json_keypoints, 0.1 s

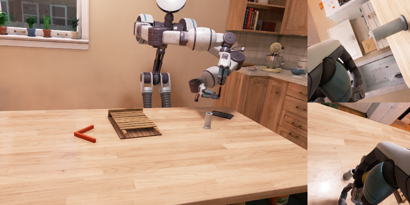R 779 136 273, -13 3 -99, 77 -62 -12, 20, tips 22 39 153, 34 79 154, 9 80 154. L 783 135 167, 77 63 -7, -64 75 -18, 0, tips 26 -49 133, 28 -65 136, 9 -56 78. Base. Camera 2050 -702 539, -91 30 -29, 29 96 8
{"right": {"points": [794.2, 132.1, 392.3, 763.3, 148.9, 275.9, 794.5, 123.7, 270.9], "thumb": [22.1, 38.6, 152.6], "index": [33.6, 78.5, 154.5], "middle": [9.1, 80.5, 153.7]}, "left": {"points": [690.5, 59.1, 175.1, 776.5, 142.7, 165.0, 789.2, 127.7, 168.6], "thumb": [25.5, -49.2, 133.3], "index": [27.9, -65.1, 135.5], "middle": [8.9, -56.0, 78.4]}, "base": [0.0, 0.0, 0.000]}

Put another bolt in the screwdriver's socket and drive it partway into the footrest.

{"right": {"points": [794.8, 132.8, 393.9, 768.8, 143.7, 276.5, 788.9, 128.5, 273.4], "thumb": [22.3, 62.3, 144.6], "index": [31.8, 69.9, 152.4], "middle": [8.6, 66.7, 148.1]}, "left": {"points": [690.3, 59.2, 175.7, 776.3, 142.8, 165.5, 789.0, 127.7, 169.1], "thumb": [25.2, -53.0, 131.7], "index": [28.5, -61.7, 133.7], "middle": [8.9, -56.2, 78.3]}}
